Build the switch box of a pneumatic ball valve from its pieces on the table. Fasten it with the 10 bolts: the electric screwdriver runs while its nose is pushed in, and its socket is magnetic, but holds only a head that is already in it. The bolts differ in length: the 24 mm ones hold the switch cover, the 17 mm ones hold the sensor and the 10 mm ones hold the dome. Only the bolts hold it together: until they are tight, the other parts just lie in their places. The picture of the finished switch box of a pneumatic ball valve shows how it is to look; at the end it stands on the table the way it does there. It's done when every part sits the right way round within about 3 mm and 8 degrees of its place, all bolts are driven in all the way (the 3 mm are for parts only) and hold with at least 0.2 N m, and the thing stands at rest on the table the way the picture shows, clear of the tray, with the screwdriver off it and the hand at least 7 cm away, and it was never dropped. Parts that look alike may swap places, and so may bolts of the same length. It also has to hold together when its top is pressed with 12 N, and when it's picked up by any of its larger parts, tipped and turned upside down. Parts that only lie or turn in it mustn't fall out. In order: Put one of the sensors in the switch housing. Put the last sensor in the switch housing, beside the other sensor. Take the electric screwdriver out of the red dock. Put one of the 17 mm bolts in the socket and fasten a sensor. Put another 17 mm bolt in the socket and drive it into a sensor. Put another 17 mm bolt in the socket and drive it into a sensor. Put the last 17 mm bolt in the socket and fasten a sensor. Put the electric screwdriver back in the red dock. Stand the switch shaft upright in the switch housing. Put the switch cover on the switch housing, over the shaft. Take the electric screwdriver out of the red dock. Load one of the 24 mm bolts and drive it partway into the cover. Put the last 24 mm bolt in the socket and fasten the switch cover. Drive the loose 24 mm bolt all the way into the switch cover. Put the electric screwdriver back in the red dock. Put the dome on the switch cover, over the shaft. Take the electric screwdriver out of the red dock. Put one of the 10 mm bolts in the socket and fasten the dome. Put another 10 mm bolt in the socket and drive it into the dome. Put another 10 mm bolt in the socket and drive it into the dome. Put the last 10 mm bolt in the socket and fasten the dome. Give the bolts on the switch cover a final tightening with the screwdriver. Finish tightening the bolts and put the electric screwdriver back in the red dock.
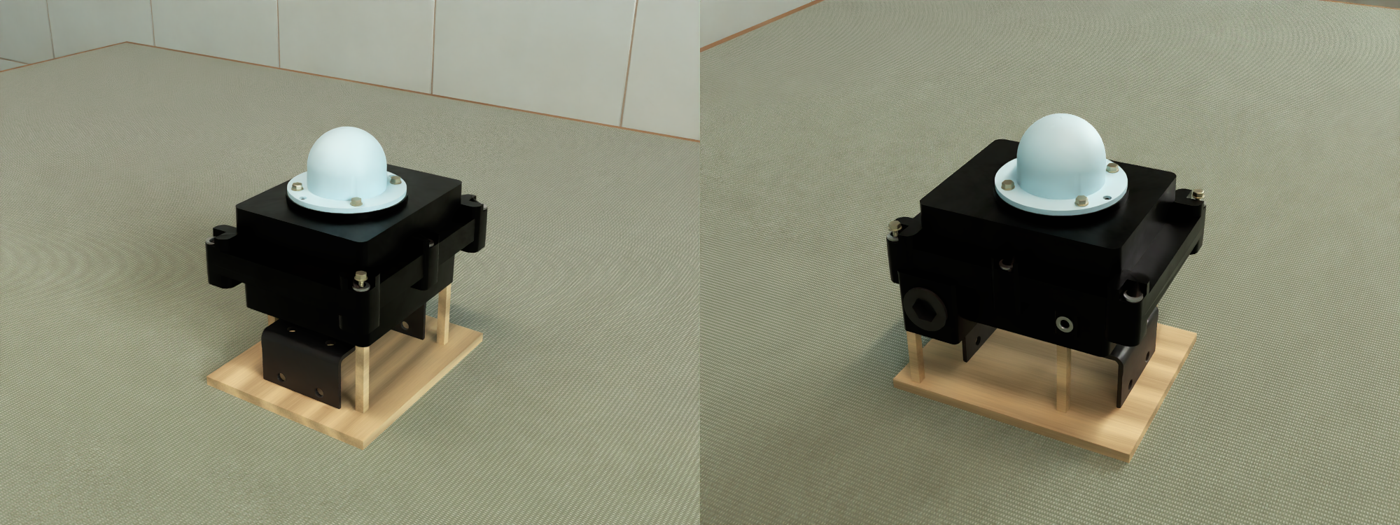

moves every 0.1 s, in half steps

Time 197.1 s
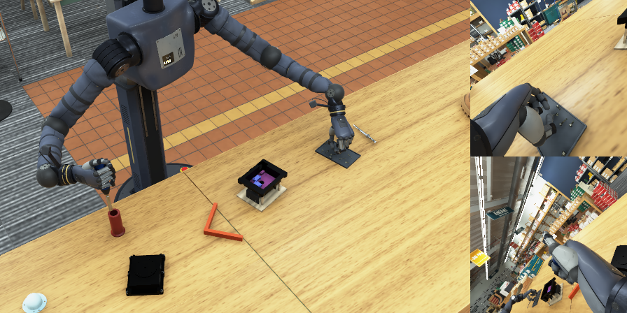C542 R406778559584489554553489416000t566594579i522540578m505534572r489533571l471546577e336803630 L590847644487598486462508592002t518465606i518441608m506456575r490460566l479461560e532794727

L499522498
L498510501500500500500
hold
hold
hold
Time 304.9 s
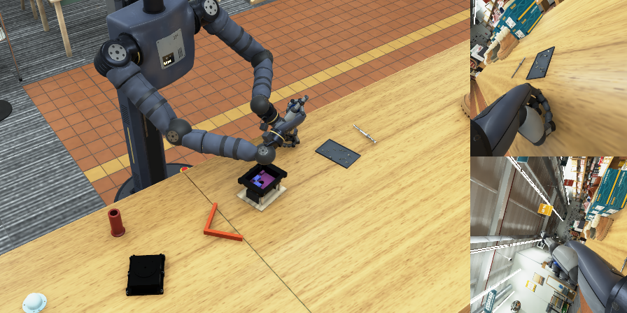C542 R543765625496447585599485496000t570593579i521538576m506531568r489530566l472541575e447796614 L546852658503600500400504508000t518462606i519444607m506457569r490459560l478460554e523805741

Lt499501501m500500505r500500504l500500504
Lt499503500i499497501m500500502r500500502l500500503
Lm500500502r500500502l500500502
hold
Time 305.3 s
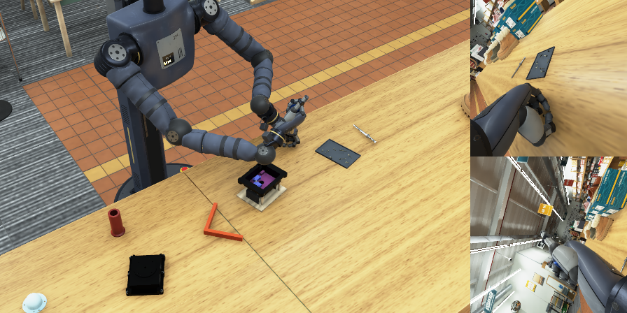C542 R543765625496447585599485496000t570593579i521538576m506531568r489530566l472541575e447796614 L546852658503600500400504508000t517464606i518442608m506457573r490459564l478461558e523805741

Li500499500
L500496500r500501501
L501484502
L501478502
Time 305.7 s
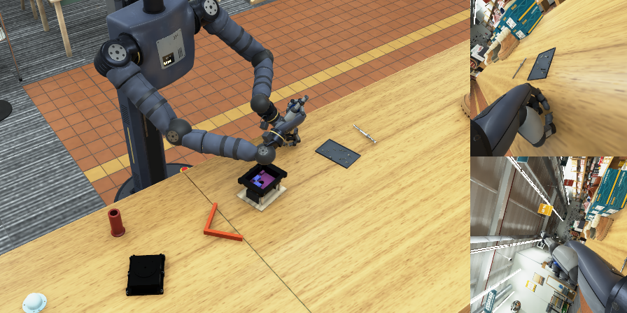C542 R543765625496447585599485496000t570593579i521538576m506531568r489530566l472541575e447796614 L546850658504600500400504508002t517465606i518441608m506457574r490460566l478461559e524804741

Lm500500501
hold
Ll500500501
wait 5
L498498501
hold
hold
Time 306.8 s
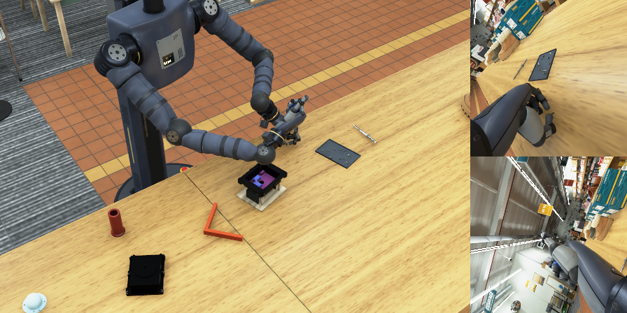C542 R543765625496447585599485496000t570593579i521538576m506531568r489530566l472541575e447796614 L546849658504600500400504508002t517465606i518441608m506457574r490460566l478461560e524804741

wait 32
L500496500500502500500
L499490498500506500500
L501486497500512500500
L499490498499522503500e515482517
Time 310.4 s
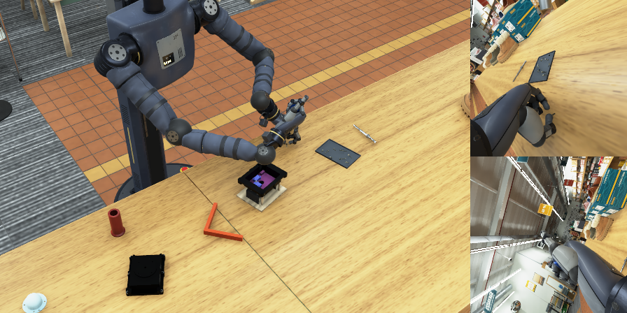C542 R543765625496447585599485496000t570593579i521538576m506531568r489530566l472541575e447796614 L546848657503600500401503512002t517465606i518441608m506457574r490460566l478461560e525803742

L500496500499530503500
L501498502499534503500
L500498500500536504500
L500498500500536504500
